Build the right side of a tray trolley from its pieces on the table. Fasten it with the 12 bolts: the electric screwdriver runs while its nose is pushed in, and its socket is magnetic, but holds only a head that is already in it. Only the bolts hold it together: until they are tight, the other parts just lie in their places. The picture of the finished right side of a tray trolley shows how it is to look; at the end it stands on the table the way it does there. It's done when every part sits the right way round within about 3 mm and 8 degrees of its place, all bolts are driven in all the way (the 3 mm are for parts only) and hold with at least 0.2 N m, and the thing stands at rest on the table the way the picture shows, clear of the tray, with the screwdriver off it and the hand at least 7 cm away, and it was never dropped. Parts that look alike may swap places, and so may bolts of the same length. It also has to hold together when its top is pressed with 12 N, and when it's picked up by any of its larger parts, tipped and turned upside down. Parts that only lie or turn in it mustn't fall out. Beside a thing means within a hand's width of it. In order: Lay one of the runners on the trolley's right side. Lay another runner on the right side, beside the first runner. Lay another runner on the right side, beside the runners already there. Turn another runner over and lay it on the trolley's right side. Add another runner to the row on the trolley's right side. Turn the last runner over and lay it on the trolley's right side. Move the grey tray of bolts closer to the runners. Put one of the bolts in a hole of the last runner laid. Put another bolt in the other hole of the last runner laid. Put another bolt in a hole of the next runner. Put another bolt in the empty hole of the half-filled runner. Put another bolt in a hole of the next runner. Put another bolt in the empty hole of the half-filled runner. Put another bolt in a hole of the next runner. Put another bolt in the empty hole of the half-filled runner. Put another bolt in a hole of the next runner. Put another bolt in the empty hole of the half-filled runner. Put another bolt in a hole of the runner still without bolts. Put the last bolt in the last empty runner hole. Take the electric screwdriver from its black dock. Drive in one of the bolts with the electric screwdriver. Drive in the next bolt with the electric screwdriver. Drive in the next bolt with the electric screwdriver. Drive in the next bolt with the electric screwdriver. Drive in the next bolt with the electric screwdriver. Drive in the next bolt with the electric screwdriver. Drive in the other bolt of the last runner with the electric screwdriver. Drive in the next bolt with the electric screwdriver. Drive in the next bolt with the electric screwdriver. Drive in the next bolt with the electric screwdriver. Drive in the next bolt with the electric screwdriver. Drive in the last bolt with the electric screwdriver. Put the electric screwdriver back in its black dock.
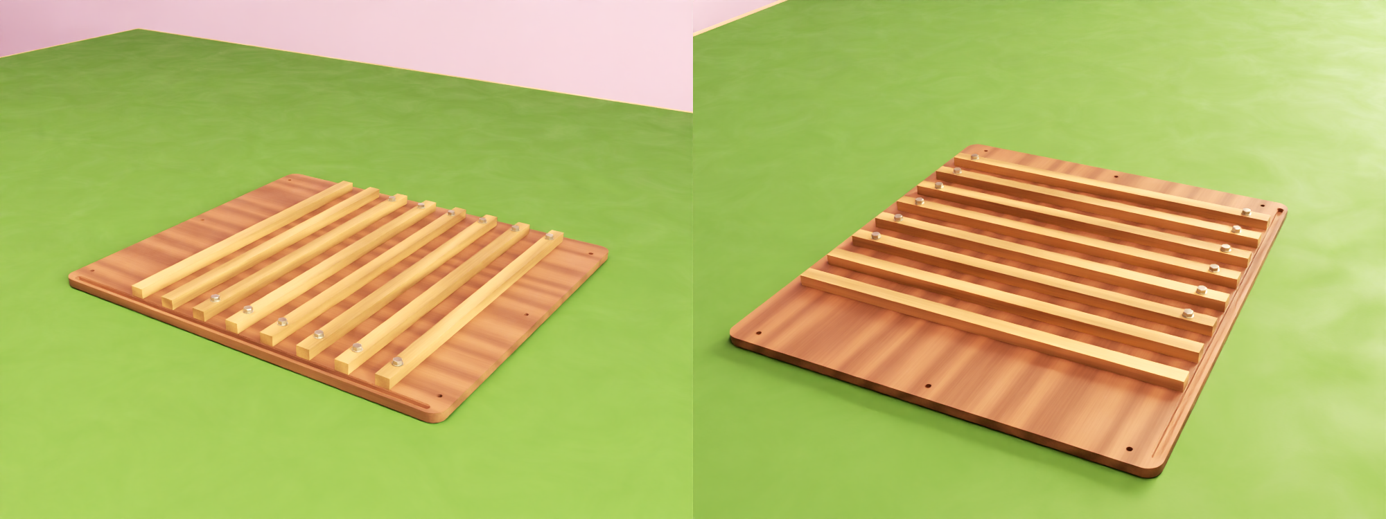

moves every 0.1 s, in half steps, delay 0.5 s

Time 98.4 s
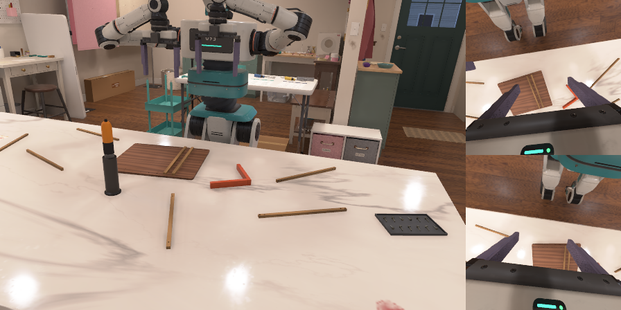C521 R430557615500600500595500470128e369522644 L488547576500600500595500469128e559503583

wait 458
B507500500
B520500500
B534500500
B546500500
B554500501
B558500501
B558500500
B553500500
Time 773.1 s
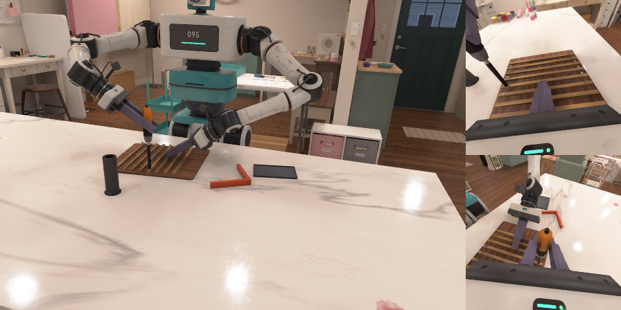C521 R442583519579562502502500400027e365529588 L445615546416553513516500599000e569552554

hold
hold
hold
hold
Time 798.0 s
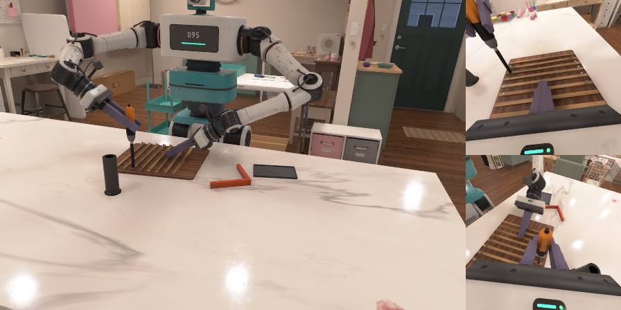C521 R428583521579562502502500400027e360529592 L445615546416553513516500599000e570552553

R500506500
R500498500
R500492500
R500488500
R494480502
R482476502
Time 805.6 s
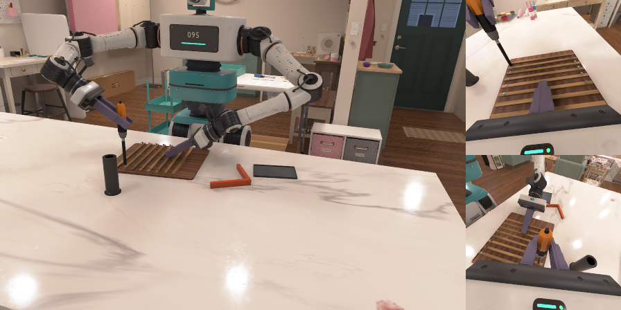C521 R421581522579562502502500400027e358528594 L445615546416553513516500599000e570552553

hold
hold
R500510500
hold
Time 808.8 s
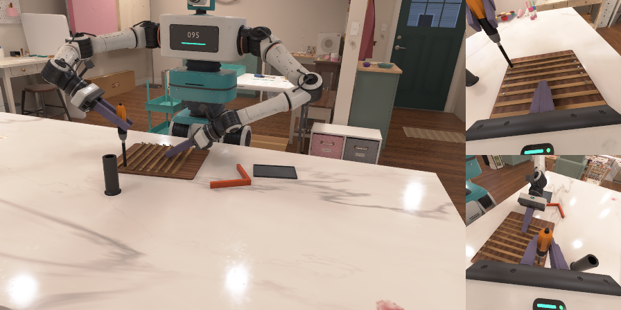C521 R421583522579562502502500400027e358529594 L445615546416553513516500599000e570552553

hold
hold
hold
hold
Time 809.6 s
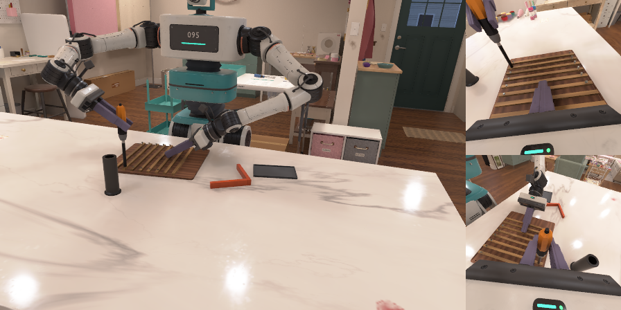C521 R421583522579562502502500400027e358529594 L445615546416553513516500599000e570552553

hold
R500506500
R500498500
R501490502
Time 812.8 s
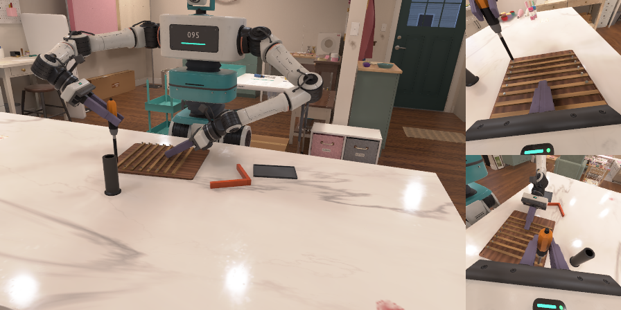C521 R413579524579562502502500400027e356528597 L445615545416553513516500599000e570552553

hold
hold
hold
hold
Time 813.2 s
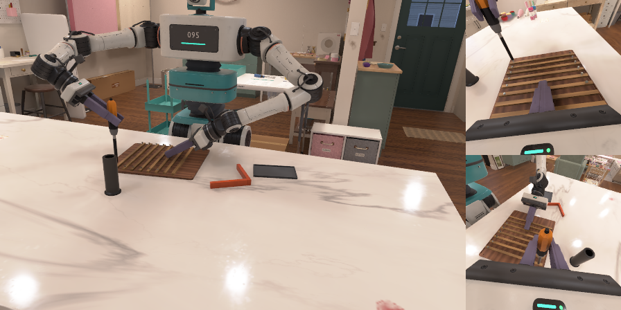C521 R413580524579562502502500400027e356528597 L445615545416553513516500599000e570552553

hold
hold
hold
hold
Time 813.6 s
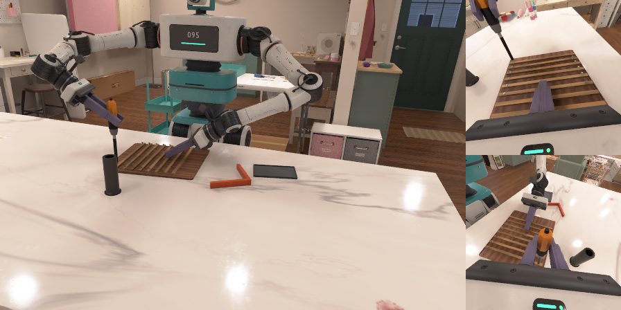C521 R413580524579562502502500400027e356528597 L445615545416553513516500599000e570552553

hold
hold
hold
hold
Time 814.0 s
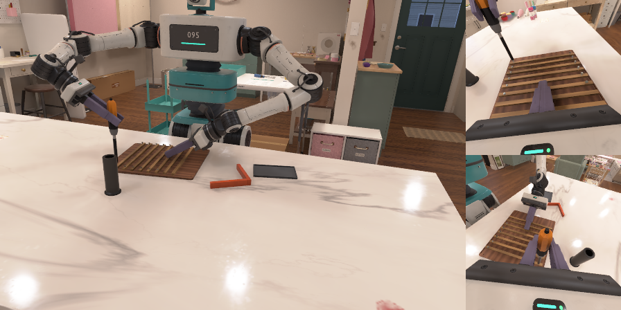C521 R413580524579562502502500400027e356528597 L445615545416553513516500599000e570552553

hold
hold
hold
hold
hold
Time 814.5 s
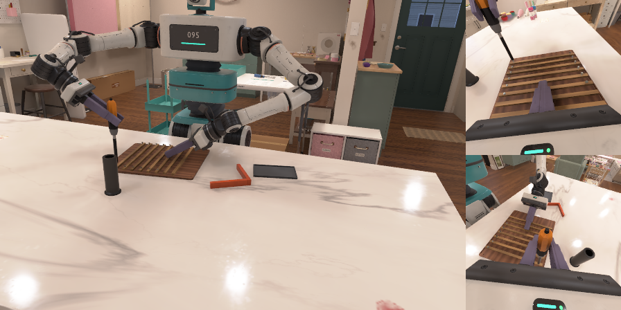C521 R413580524579562502502500400027e356528597 L445615545416553513516500599000e570552553

hold
hold
hold
hold
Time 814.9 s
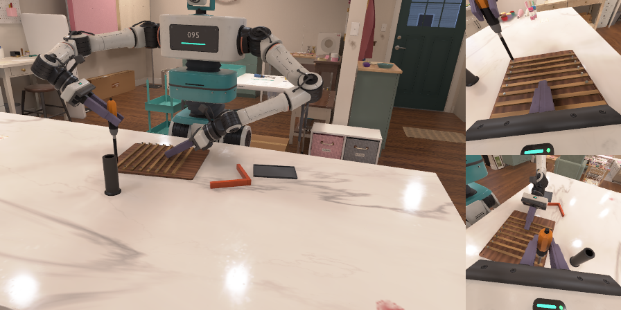C521 R413580524579562502502500400027e356528597 L445615545416553513516500599000e570552553

hold
hold
hold
hold
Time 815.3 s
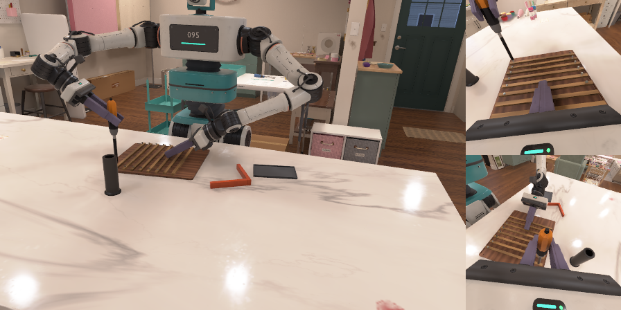C521 R413580524579562502502500400027e356528597 L445615545416553513516500599000e570552553

hold
hold
hold
hold
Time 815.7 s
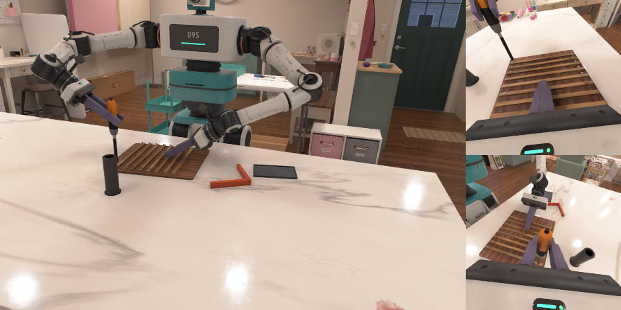C521 R413580524579562502502500400027e356528597 L445615545416553513516500599000e570552553

hold
R500500500
R500502500
R498504501
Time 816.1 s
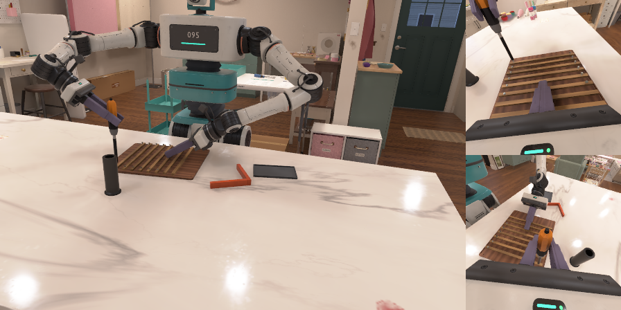C521 R413580524579562502502500400027e356528597 L445615545416553513516500599000e570552553

R498506501
hold
R499504498
R499504498
R499506498
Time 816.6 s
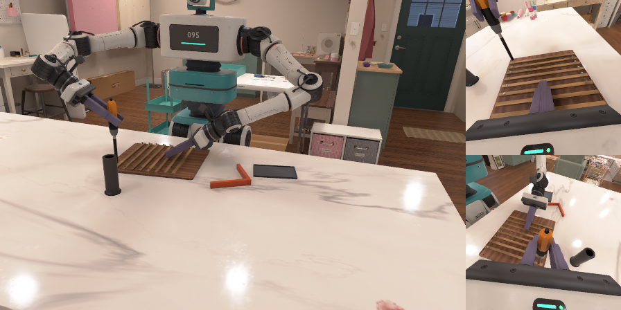C521 R413580524579562502502500400027e356528597 L445615545416553513516500599000e570552553

R500506500
R500508500
R500512500
R500514500
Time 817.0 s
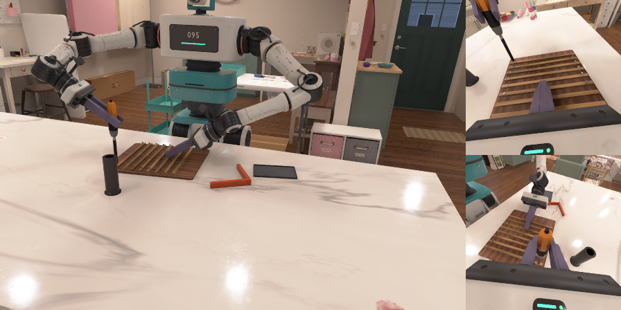C521 R413581524579562502502500400027e356528597 L445615545416553513516500599000e570552553

hold
hold
hold
hold
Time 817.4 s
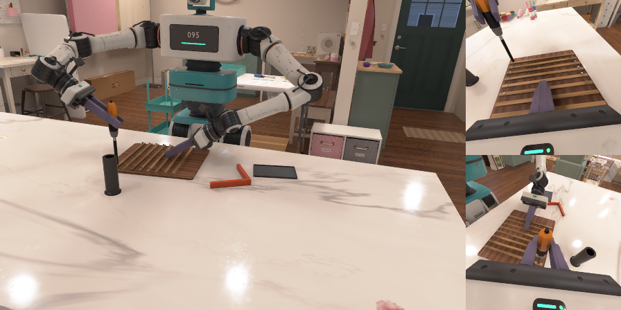C521 R413581524579561502502500400027e356529596 L445615546416553513516500599000e570552553

hold
hold
hold
hold
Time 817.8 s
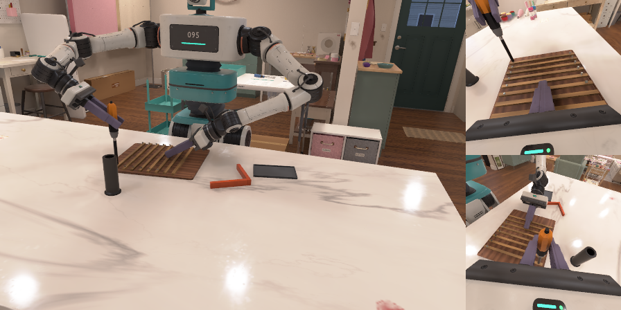C521 R413582524579561502502500400027e356529596 L445615546416553513516500599000e570552553

R500510500
hold
R500512500
hold
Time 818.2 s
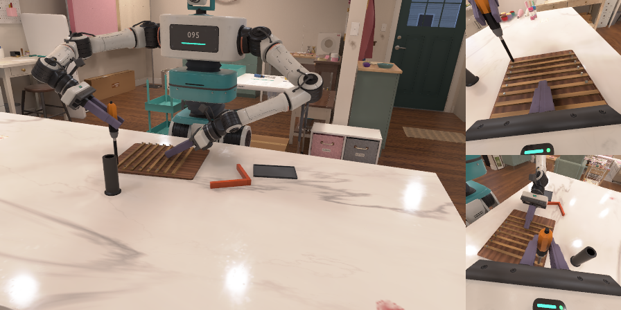C521 R413582524579561502502500400027e356529596 L445615546416553513516500599000e570552553

hold
hold
hold
R500510500
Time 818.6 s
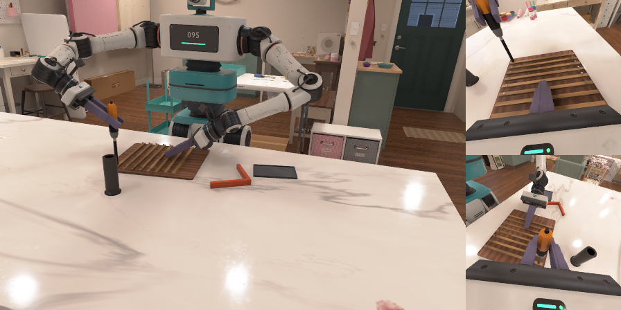C521 R413582524579561502502500400027e356529596 L445615546416553513516500599000e570552553

R500512500
hold
hold
hold
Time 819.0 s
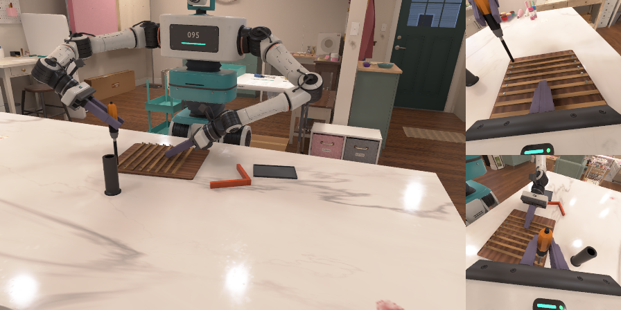C521 R413582524579561502502500400027e357529596 L445615546416553513516500599000e570552553

hold
hold
R500512500
hold
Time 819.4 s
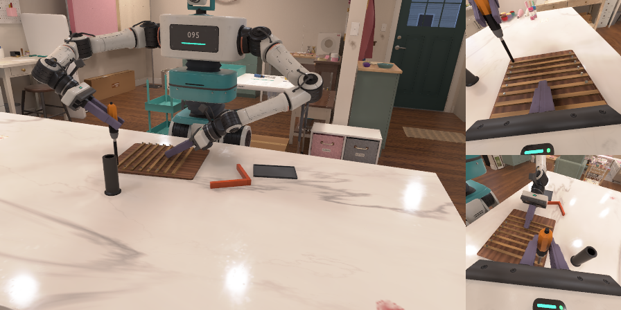C521 R413582524579561502502500400027e357529596 L445615546416553513516500599000e570552553

hold
hold
hold
hold
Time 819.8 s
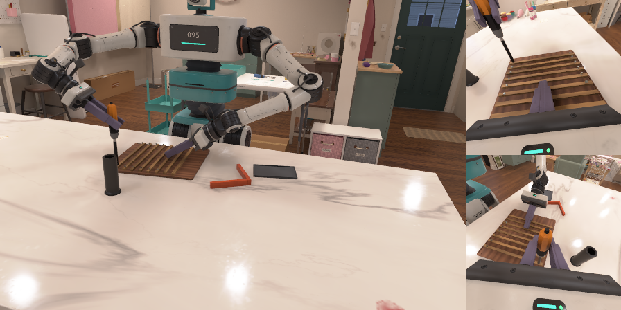C521 R413583524579561502502500400027e357529596 L445615546416553513516500599000e570552553

R500512500
hold
hold
hold
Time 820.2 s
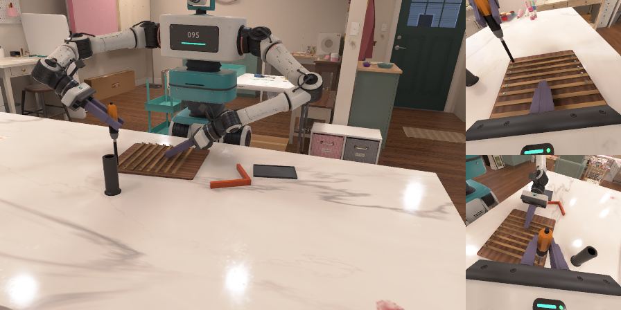C521 R413583524579561502502500400027e357529596 L445615546416553513516500599000e570552553

hold
hold
hold
hold
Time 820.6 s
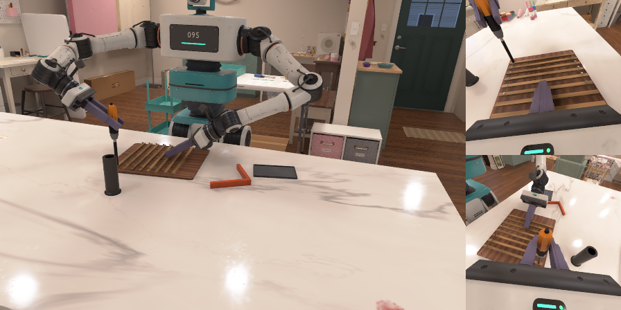C521 R413583524579561502502500400027e357530596 L445615546416553513516500599000e570552553

hold
hold
R500510500
hold
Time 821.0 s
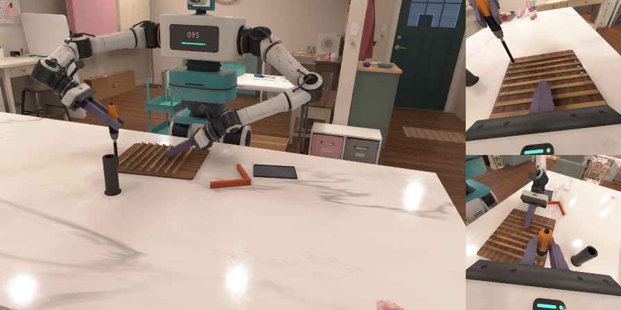C521 R413583524579561502502500400027e357530596 L445615546416553513516500599000e570552553

hold
hold
hold
hold
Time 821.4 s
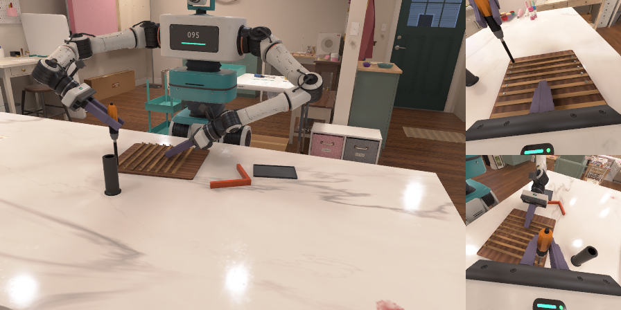C521 R413583524579561502503500400027e357530596 L445615546416553513516500599000e570552553

hold
R500506500
R500500500
R500492500
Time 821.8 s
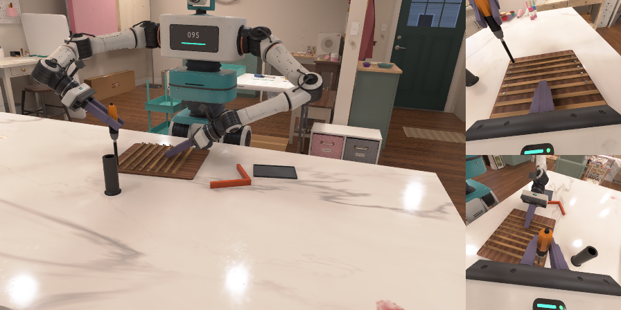C521 R413583524579561502502500400027e357530596 L445615546416553513516500599000e570552553

R501486502e496486501
R502480508
R505480530
R506492553
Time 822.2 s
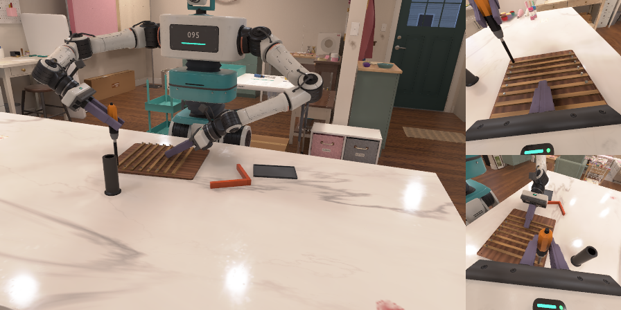C521 R413583524579561502502500400027e357530596 L445615546416553513516500599000e570552553

R506492565
R509492573
R512490578
R512490578
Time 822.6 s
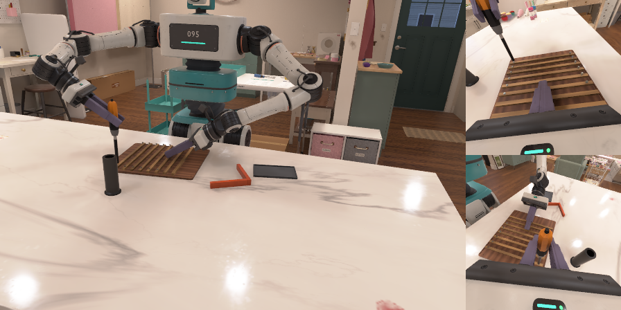C521 R414580527579562502502500400027e354527599 L445615545416553513516500599000e569551554

R510494579e471488562
R511498580
R510500579
R510504577
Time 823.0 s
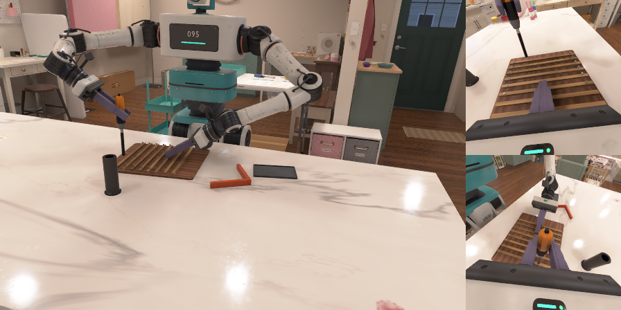C521 R416579540579562501502500400027e347526610 L445615546416553513516500599000e569551554

R510508579
R511508574e492492559
R511506566
R508506552
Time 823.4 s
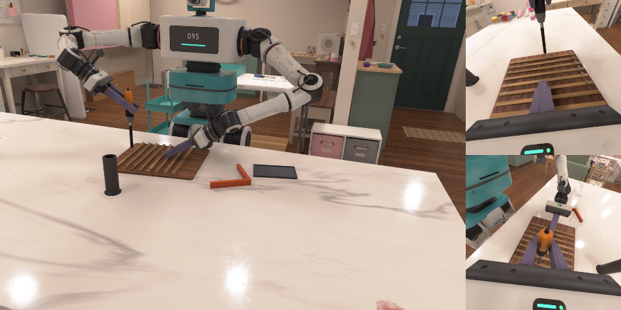C521 R418578558579562501502499400027e340524624 L445615545416553513516500599000e570552553

R503504529
hold
hold
hold
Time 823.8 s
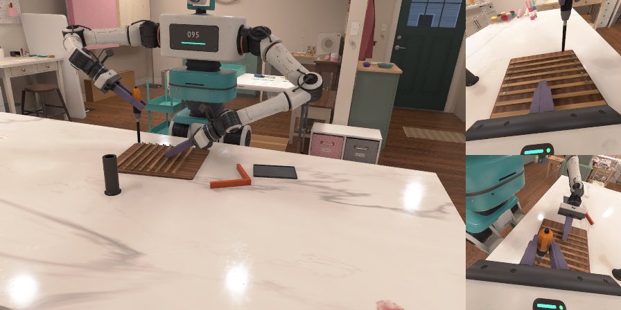C521 R421579574579562501502500400027e337524639 L446615546416553513516500599000e570552554

hold
hold
hold
hold
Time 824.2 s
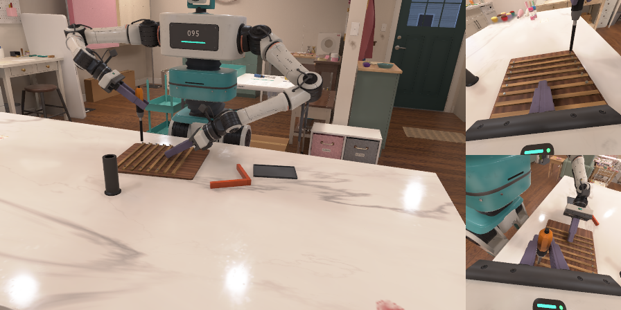C521 R421580580579562502502500400027e337523644 L445615546416553513516500599000e569551554

hold
hold
hold
hold
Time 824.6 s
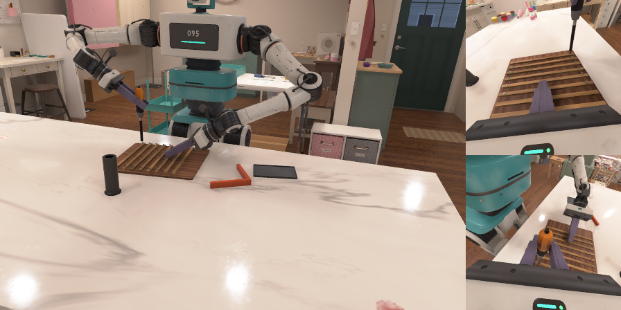C521 R421580580579562502502500400027e337523644 L445615546416553513516500599000e569551554

hold
hold
hold
hold
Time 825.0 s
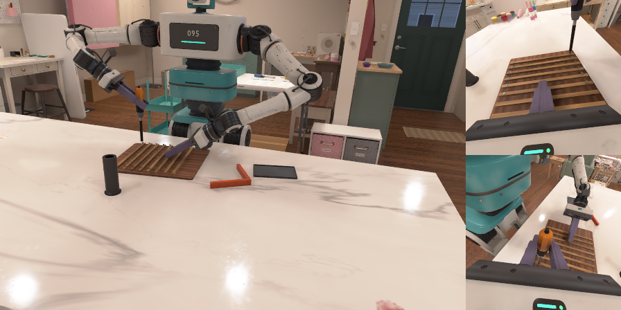C521 R421580580579562502502500400027e337523644 L445615546416553513516500599000e569551554

hold
hold
hold
hold
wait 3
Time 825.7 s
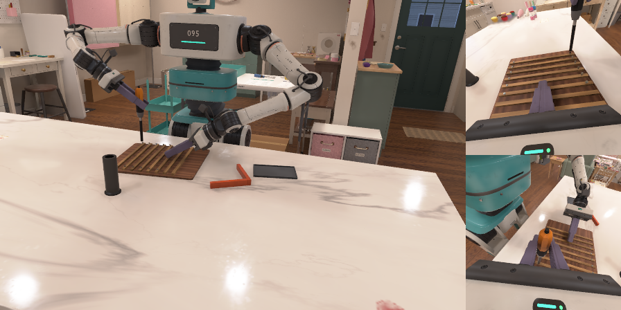C521 R421580580579562502502500400027e337523644 L445615546416553513516500599000e569551554

hold
hold
hold
hold
hold
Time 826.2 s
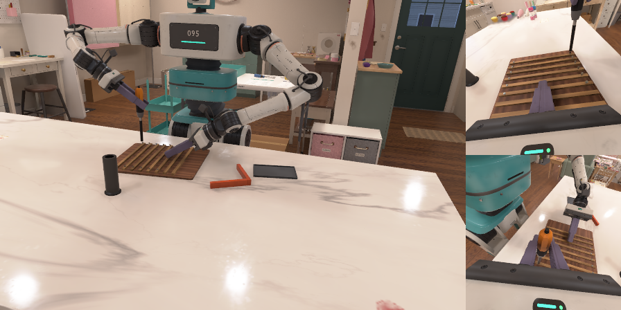C521 R421580580579562502502500400027e337523644 L445615546416553513516500599000e569551554

hold
hold
hold
hold
